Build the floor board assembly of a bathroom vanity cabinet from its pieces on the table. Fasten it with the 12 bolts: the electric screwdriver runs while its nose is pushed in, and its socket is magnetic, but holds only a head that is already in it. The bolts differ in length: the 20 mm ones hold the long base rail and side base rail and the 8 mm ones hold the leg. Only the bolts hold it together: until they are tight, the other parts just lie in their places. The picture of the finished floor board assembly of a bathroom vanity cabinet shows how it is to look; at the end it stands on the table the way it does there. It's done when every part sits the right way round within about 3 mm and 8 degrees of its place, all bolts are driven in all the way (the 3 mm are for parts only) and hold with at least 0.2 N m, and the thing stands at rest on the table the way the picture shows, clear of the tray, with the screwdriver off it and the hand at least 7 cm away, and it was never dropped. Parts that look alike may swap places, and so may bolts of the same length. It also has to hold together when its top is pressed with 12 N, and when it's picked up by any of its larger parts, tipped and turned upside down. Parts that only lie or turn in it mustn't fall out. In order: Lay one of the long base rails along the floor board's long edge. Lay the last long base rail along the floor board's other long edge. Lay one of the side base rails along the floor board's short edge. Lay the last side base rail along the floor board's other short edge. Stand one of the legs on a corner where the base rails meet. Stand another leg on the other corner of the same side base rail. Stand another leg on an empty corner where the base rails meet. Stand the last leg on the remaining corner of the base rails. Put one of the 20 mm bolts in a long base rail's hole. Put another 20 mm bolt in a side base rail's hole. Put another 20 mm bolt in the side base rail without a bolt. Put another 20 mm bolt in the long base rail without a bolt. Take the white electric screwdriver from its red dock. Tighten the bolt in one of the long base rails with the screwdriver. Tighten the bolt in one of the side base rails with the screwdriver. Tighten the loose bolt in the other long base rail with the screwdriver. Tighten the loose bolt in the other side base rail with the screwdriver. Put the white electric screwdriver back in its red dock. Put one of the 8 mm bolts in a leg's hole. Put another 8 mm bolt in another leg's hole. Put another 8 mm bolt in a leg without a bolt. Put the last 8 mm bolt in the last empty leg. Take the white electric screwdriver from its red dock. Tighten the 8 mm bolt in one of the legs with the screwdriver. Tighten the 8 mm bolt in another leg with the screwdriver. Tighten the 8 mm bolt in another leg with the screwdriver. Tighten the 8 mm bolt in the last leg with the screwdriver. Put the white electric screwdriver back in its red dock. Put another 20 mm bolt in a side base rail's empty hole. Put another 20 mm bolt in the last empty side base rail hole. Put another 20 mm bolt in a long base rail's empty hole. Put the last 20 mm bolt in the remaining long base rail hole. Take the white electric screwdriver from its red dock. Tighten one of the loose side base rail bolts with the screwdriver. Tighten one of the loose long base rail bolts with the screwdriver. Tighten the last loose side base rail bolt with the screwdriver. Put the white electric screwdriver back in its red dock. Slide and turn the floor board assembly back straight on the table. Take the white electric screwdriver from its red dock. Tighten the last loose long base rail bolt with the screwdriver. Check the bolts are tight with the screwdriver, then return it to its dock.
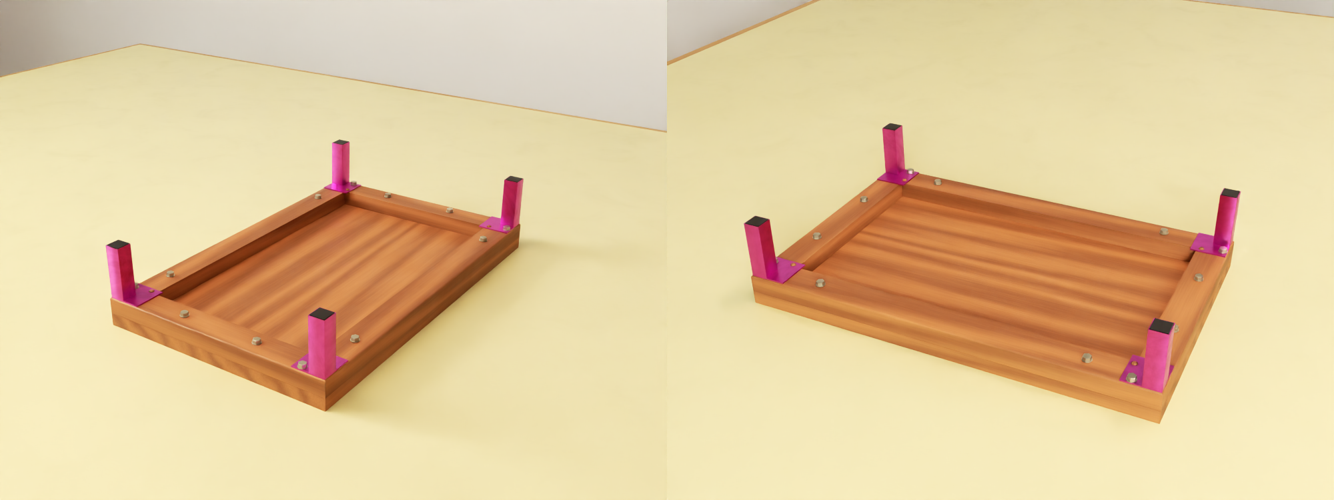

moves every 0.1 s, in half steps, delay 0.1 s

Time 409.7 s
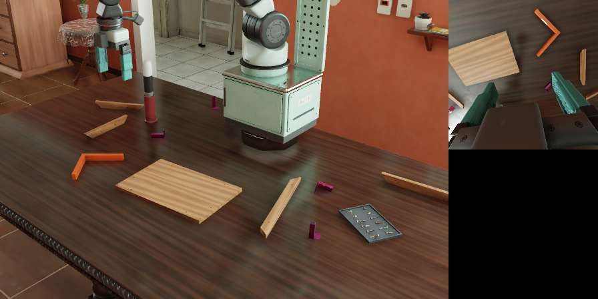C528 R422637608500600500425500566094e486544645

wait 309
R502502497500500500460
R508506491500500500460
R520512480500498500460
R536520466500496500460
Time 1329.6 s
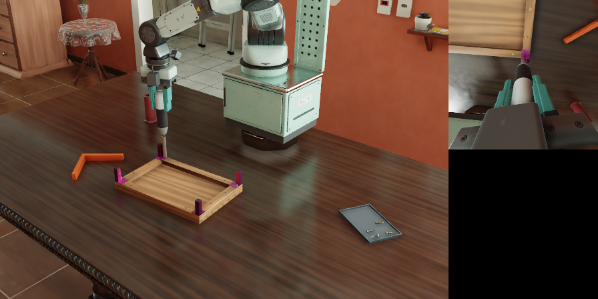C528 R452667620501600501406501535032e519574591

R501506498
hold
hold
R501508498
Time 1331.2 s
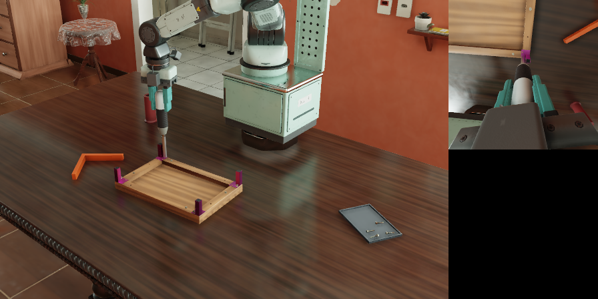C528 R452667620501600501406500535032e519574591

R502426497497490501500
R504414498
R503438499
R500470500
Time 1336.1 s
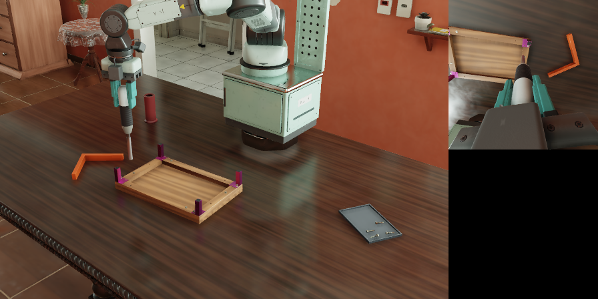C528 R430653589500600500404500529032e511579590

R482528484497500501500
R492534495
R496532499
R497526501
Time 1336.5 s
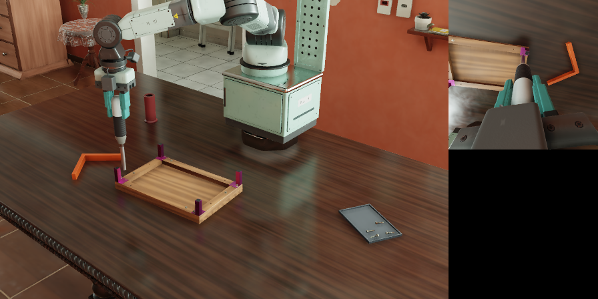C528 R426660586500600499404500529032e506583589

R499516502
R499510502
hold
R500500500
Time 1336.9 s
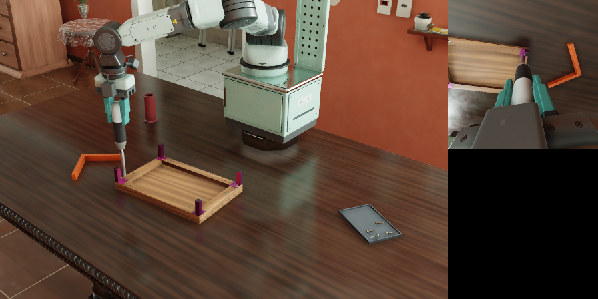C528 R426663586500600499404500529032e505585589

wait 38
R499498502
R497500501
R495500504
R492502505
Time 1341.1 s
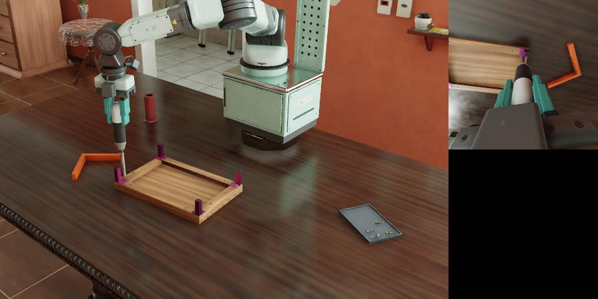C528 R426663586500600499404500529032e505586589

R492502505
R492502502
R493500500
R494498501
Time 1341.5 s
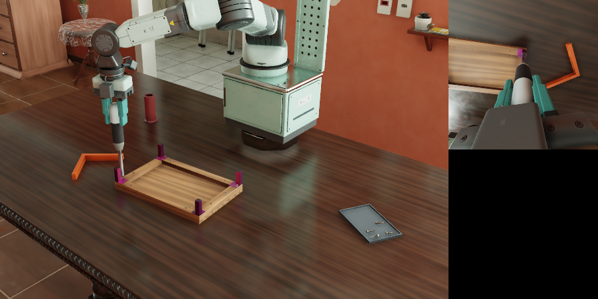C528 R424664587500600499404500529032e503586589

R496498499
hold
hold
hold
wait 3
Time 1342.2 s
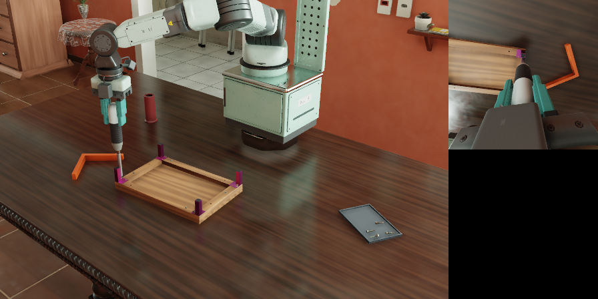C528 R423664587500600499404500529032e502587589

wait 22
R502498501499500502500
R503498502501500503500
hold
hold
hold
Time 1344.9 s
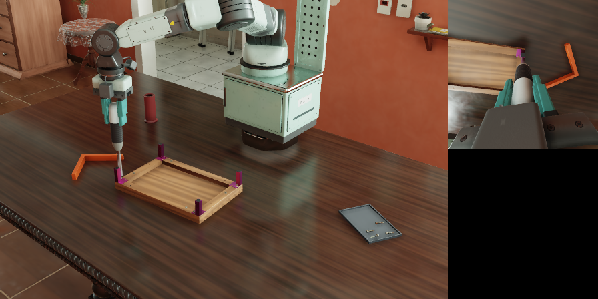C528 R424664587499600499404499529032e504586589

hold
hold
hold
hold
hold
hold
hold
hold
hold
hold
hold
hold
hold
hold
hold
hold
hold
hold
hold
hold
hold
hold
hold
R501498498
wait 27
R500500500
R500504500
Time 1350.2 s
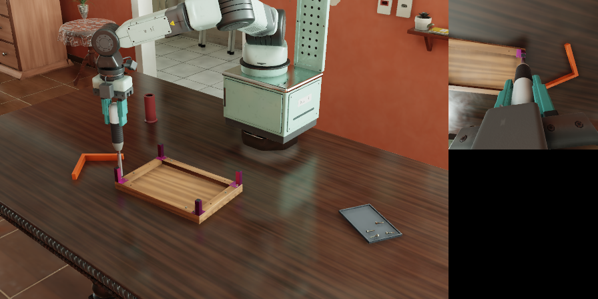C528 R424664587499600499404499529032e504586589

R501510498
R500510500
R500510500
R500510500
